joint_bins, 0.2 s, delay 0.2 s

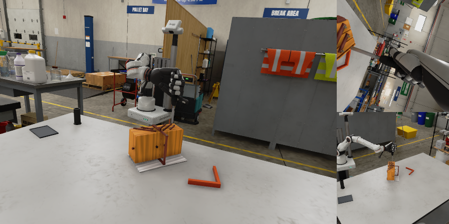R joints -34 39 59 -75 -76 30, 613 653 327, 46 84 -28, -86 50 9, 0, tips 92 136 113, 31 50 89, 8 54 78, -17 56 79, -41 61 67. Torso joints 356. Base. Camera 1332 1049 503, -81 -51 -30, -56 82 10

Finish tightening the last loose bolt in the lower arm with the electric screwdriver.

128 131 123 128 127 129 0 128 128 128 128 128 128 128 128 128 128 128 128 128 128 128 128 128 128 128
